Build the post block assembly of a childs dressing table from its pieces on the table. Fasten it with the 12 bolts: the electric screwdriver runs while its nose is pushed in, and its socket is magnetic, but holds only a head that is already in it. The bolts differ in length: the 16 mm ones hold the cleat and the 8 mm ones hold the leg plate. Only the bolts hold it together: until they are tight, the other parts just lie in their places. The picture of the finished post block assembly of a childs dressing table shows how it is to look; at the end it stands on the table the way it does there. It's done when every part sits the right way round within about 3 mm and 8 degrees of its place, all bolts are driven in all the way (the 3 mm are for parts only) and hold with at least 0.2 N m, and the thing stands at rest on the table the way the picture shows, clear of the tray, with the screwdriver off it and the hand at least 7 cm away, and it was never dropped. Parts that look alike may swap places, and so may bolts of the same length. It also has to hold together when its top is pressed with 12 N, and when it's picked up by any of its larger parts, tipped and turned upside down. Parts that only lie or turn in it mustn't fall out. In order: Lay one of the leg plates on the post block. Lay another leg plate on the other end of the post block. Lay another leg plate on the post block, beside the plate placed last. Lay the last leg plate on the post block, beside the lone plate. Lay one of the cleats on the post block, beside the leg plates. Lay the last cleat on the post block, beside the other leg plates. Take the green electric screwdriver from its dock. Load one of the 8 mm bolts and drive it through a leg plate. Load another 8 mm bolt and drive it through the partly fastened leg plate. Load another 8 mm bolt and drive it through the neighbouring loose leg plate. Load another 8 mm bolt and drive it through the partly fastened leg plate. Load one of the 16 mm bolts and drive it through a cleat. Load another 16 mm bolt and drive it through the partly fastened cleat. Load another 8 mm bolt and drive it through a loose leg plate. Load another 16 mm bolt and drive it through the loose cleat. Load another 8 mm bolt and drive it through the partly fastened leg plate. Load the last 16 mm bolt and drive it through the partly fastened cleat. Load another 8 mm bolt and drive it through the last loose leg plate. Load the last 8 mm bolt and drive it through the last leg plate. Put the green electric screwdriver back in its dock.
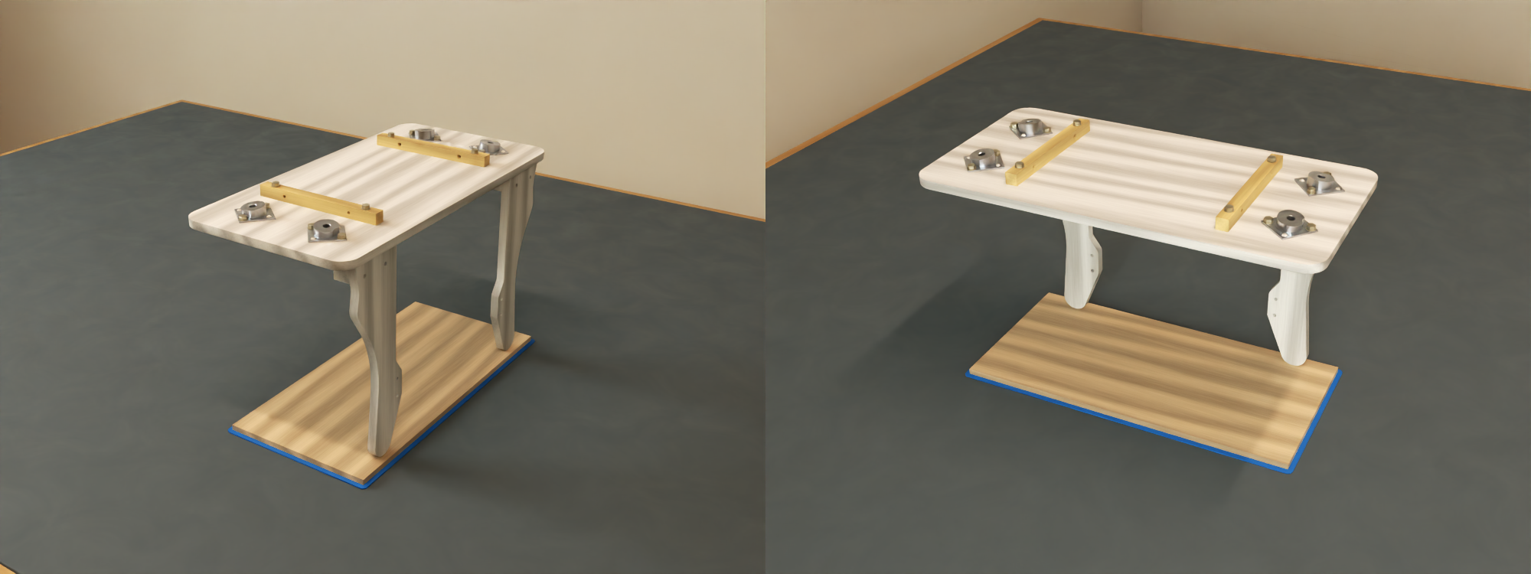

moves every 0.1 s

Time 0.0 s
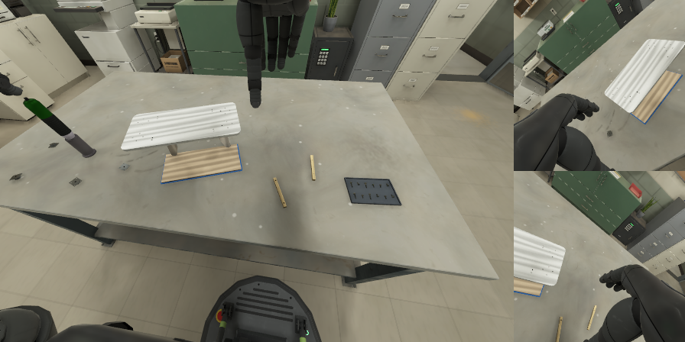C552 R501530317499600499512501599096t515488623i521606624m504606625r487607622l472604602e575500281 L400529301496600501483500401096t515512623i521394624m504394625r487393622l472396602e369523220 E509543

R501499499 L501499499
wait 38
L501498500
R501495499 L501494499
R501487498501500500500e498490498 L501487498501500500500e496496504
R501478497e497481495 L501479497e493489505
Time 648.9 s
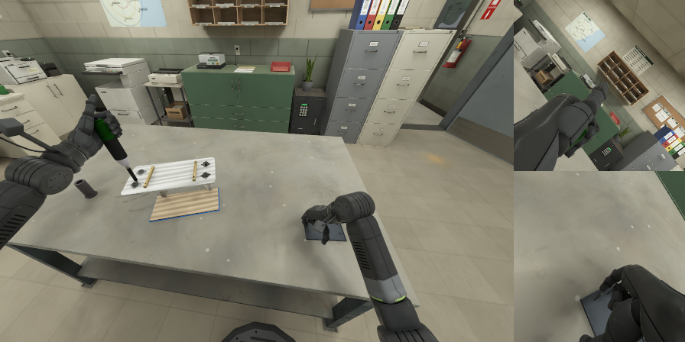C541 R554640327511598481448522583047t515504623i515589624m506544575r490540566l479539559e580625255 L407549368576497565565515426000t565405580i522459577m505461577r489464575l471456576e370581247 E507538

hold
L502500499
L502501499
L502502499
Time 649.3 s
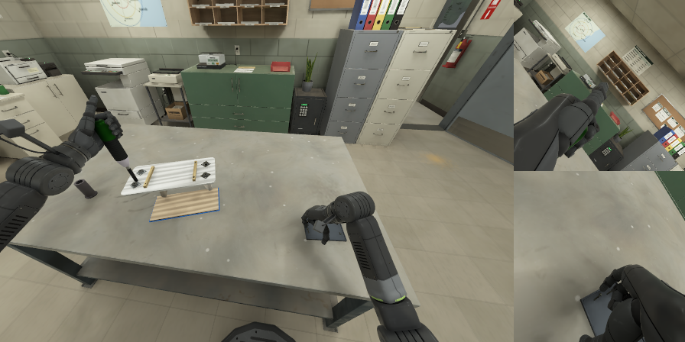C541 R554640327511598481448522583047t515504623i515589624m506544575r490540566l479539559e580625255 L407550368576497565565515426000t565405580i522459577m505461577r489464575l471456576e370581247 E507538

hold
L501498499
L501498500
hold
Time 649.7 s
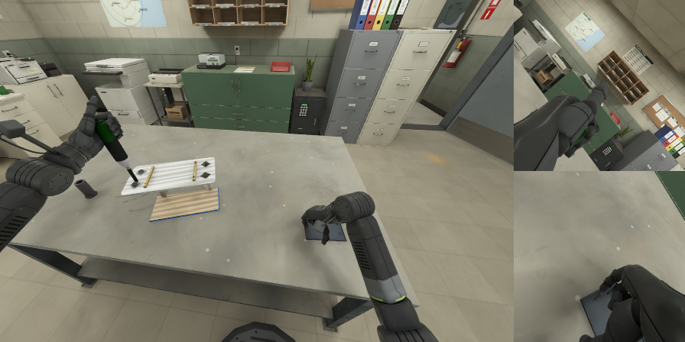C541 R554640327511598481448522583047t515504623i515589624m506544575r490540566l479539559e580625255 L407550368576497565565515425000t565405580i522459577m505461577r489464575l471456576e370581247 E507538

hold
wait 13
L502500500
L503503500
L503504501
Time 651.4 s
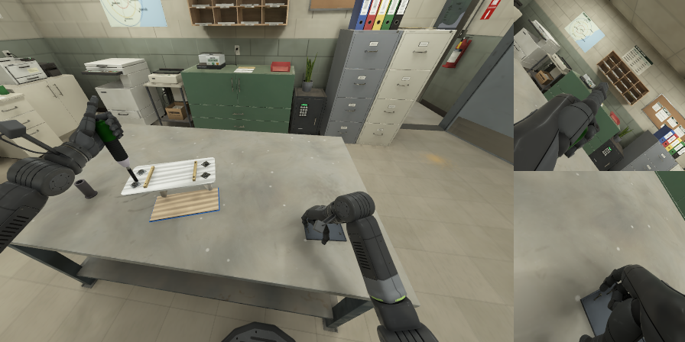C541 R554640327511598481448522583047t515504623i515589624m506544575r490540566l479539559e580625255 L407550368576497565565515426000t565405580i522459577m505461577r489464575l471456576e370582247 E507538

L502505501499500500500
L502505502
hold
L502505502
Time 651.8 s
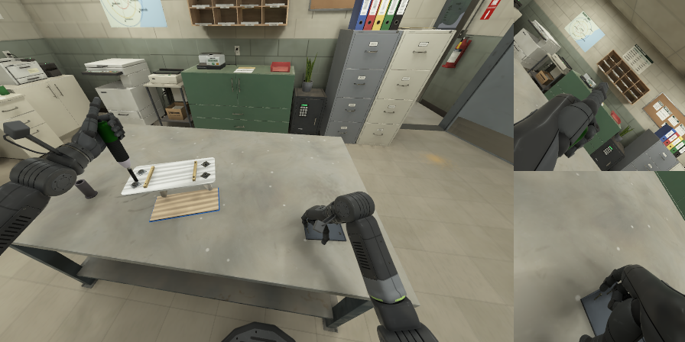C541 R553640327511598481448522583047t515504623i515589624m506544575r490540566l479539559e579625255 L408551368576498565565516425000t565405580i522459577m505461577r489464575l471456576e370582248 E507538

hold
hold
L501505501
hold
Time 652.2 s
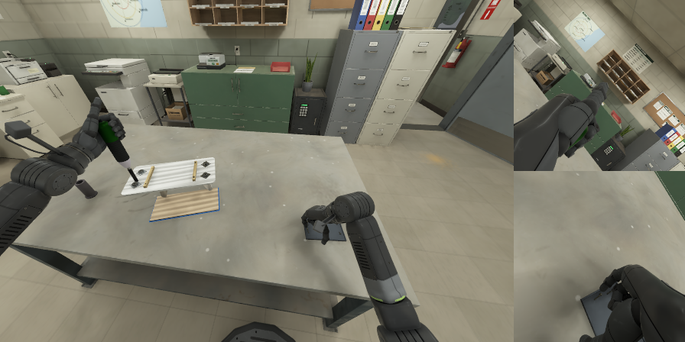C541 R553640327511598481448522583047t515504623i515589624m506544575r490540566l479539559e579625255 L408551369576499565565516425000t565405580i522459577m505461577r489464575l471456576e370582248 E507538

hold
L501504501
hold
hold
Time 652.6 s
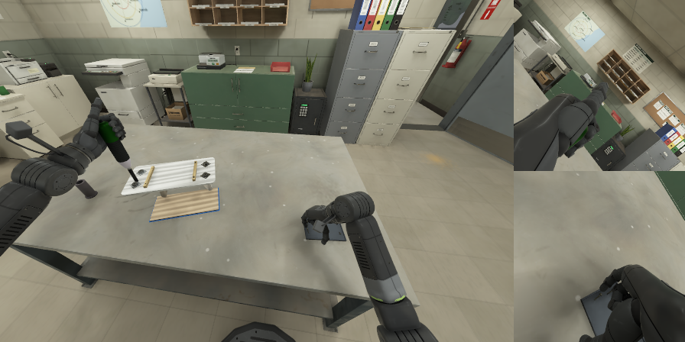C541 R553640327511598481448522583047t515504623i515589624m506544575r490540566l479539559e579625255 L408551369576499565565516425000t565405580i522459577m505461577r489464575l471456576e370582248 E507538

L501504501
R501501500 L501505501
R501504500
R501508500
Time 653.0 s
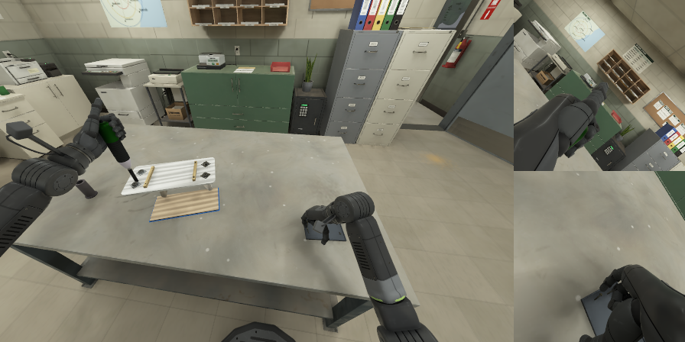C540 R553640327511598481448522583047t515504623i515589624m506544575r490540566l479539559e579625255 L408552369576499565565516425000t565405580i522459577m505461577r489464575l471456576e370582248 E507538

R501510500 L501505501
R501509501 L501506501
R502506501
R504504501
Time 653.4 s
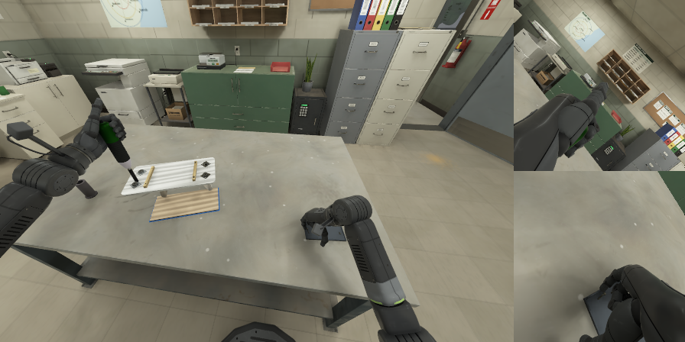C540 R554644327511598481448522583047t515504623i515589624m506544575r490540566l479539559e579626253 L408552369576499565565516425000t565405580i522459577m505461577r489464575l471456576e370582248 E507538

R506502502 Li500500495
R507501503
R507500502
R508499501 L500506501
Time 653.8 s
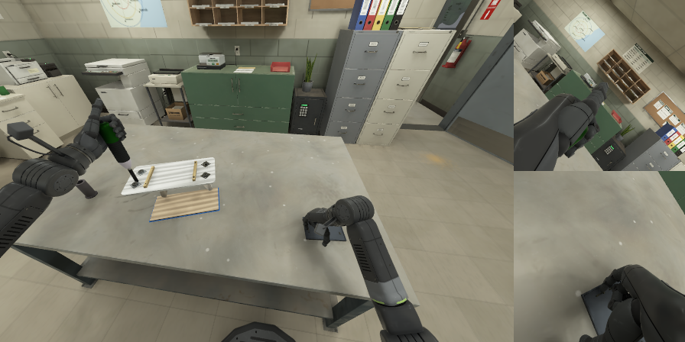C540 R556645327511598481448522583047t515504623i515589624m506544575r490540566l479539559e580626253 L408552369576499565565516425000t565405580i522459577m505461577r489464575l471456576e370582248 E507538

R508499501
R508499500
R508500500
R508500499
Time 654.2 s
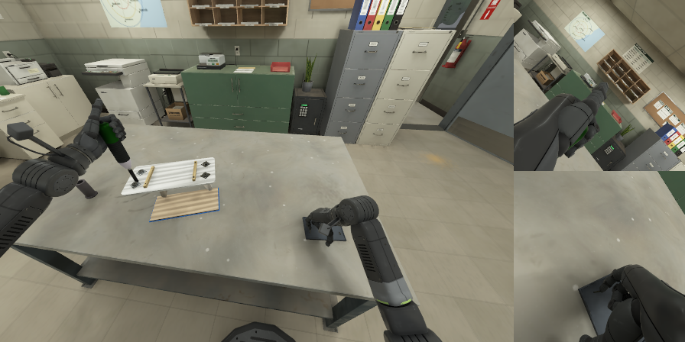C540 R559644327511598481448522583047t515504623i515589624m506544575r490540566l479539559e582625253 L408552369576499565565516425000t565405580i522459577m505461577r489464575l471456576e370582248 E507538

R507500498
R506500498
R505500498
R503499499 L501506501
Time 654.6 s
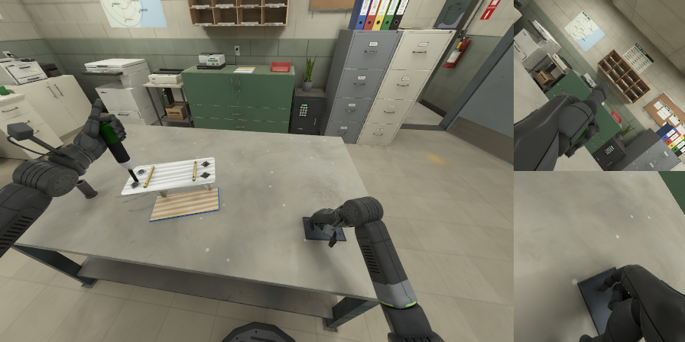C540 R561644327511598481448522583047t515504623i515589624m506544575r490540566l479539559e583625252 L408552369575499566565516426000t565405580i522458577m505460577r489464576l471456576e370582248 E507538

R501498500
R500494501
R499489502
R499488504501500501500
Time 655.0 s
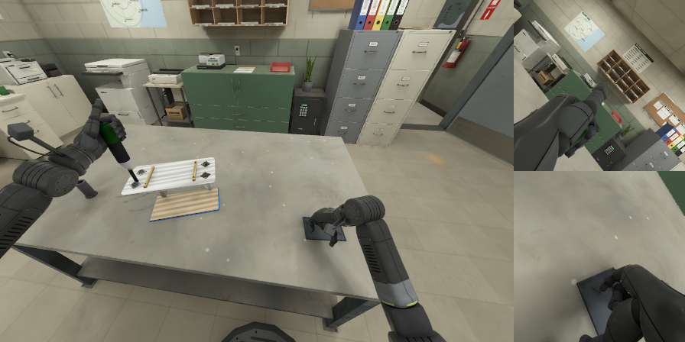C540 R561642327511598481448522583047t515504623i515589624m506544575r490540566l479539559e583625253 L408552369576499565565516425000t565405580i522459577m505461577r489464575l471456576e370582248 E507538

R498492506503499503500i500499500
R497500510506499506500t500504495i500493491
R496510515509498509500t500510487i501488484
R496514515509498509500t500511484i501490486
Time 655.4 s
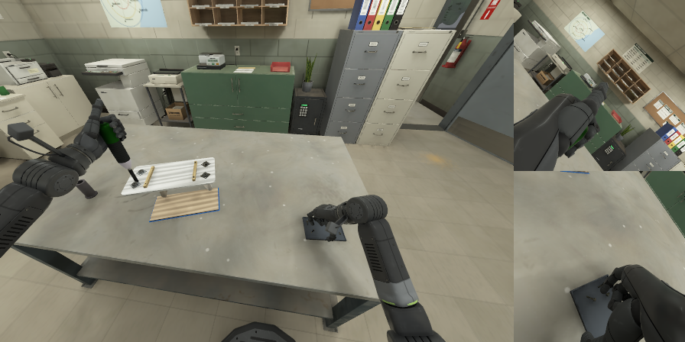C540 R559642330504599488446512583037t516510618i516580614m506544575r490540566l479539559e583625252 L408552369576499565565516425000t565405580i522459577m505461577r489464575l471456576e370582248 E507538

R497513512508499508500t501510488i501491493
R498508508506499505500t501510495i501490499
Rt501510499i501488500
Rt501510500i501495500
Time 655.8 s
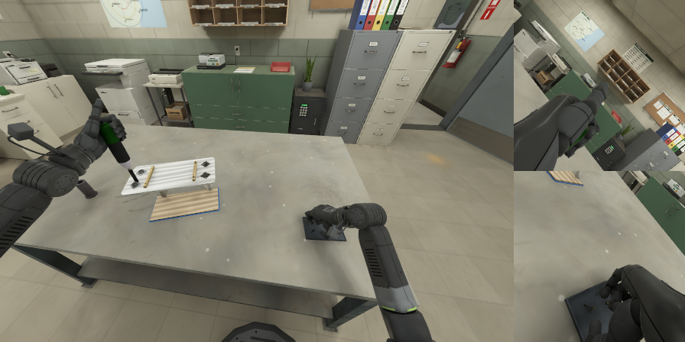C540 R558646334497600497444501583017t517523607i517567608m506544575r490540566l479539559e581627249 L408552369576499565565516425000t565405580i522459577m505461577r489464575l471456576e370582248 E507538

Ri501495500
Rt501504500i501495500
Rt500504500i500497500
Rt500501498i501494497m500500499r500500499l500500499
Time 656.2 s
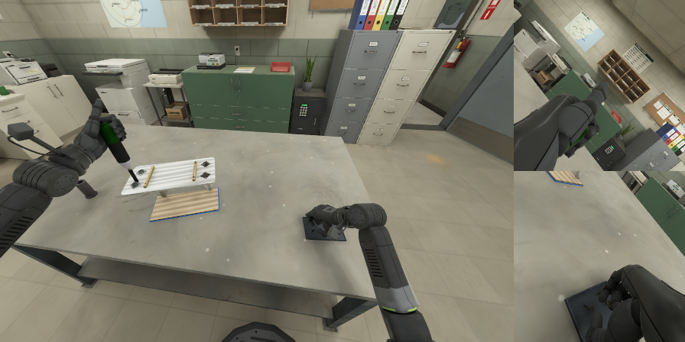C540 R558646334497600497444501583007t518531607i518562608m506544575r490540566l479539559e581627249 L408552369576499565565516425000t565405580i522459577m505461577r489464575l471456576e370582248 E507538

Rt500508495i502487494m500500497r500500497l500500498
Rt502515491i504482490m500500497l501500497
Rt502515493i503487493m500500497r500500497
Rt499496504i498510505m500500502r500500502l500500502
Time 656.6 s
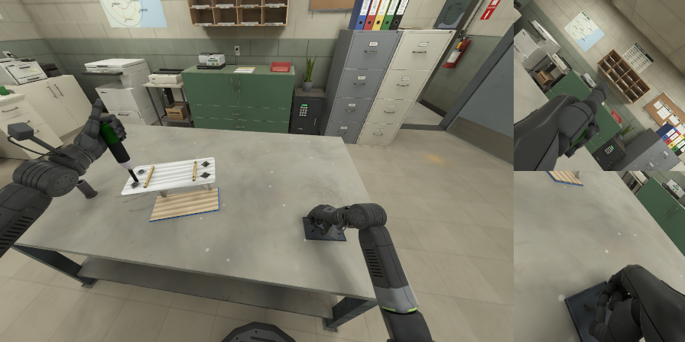C540 R558646334497600497444501583000t518539602i520551603m506544571r490540563l479539557e581627249 L408552369576499565565516425000t565405580i522459577m505461577r489464575l471456576e370582248 E507538

Rm500500502r500500502
Rm500500502l500500502
Rm500500501r500500501l500500501
hold
hold
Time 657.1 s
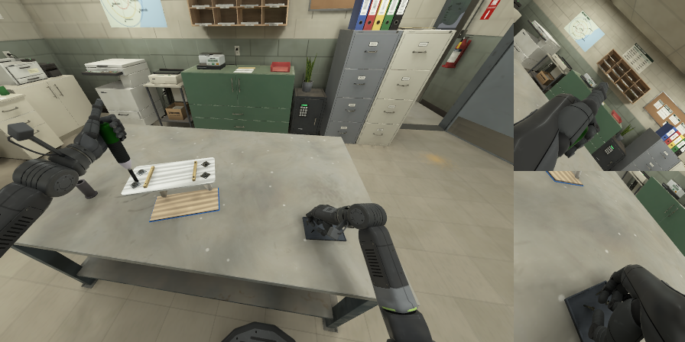C540 R558646334497600497444501583002t517534606i518560607m507544574r490540566l479539560e581627249 L408552369576499565565516425000t565405580i522459577m505461577r489464575l471456576e370582248 E507538

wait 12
R500501501 L500505501
R499503501 L499503500
R498507501 L498500500
R497511502 L498498499
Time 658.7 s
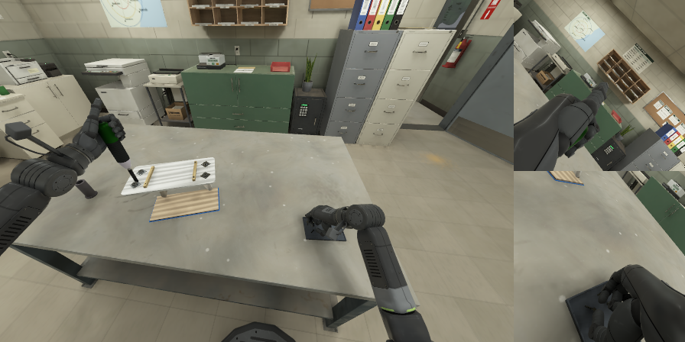C541 R557648334497600497444501583002t517534606i518560607m507544574r490540566l479539560e581627249 L408552368576499565565516425000t565405580i522459577m505461577r489464575l471456576e370581248 E507538

R497513502 L498497499
R498512501 L499496499
R500509500 L500495499
R501506499 L501493499
